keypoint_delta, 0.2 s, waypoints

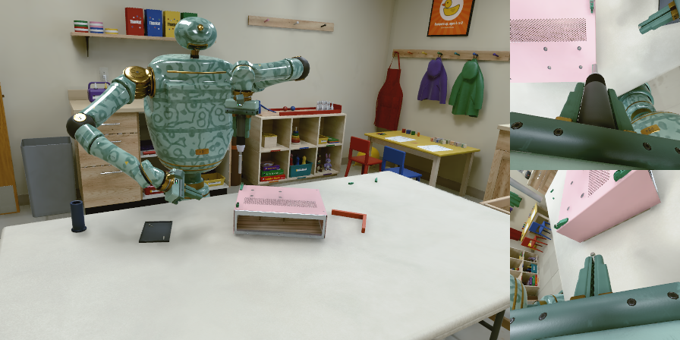R -180 493 1255, 76 49 43, 12 54 -83, 2. L -38 283 1341, 0 100 -1, -96 0 29, 33. Base. Camera 600, 1 30 95, 100 -4 0

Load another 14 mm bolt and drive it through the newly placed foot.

R521513505513432519533418510 L437495457530499489467499508 B501500500
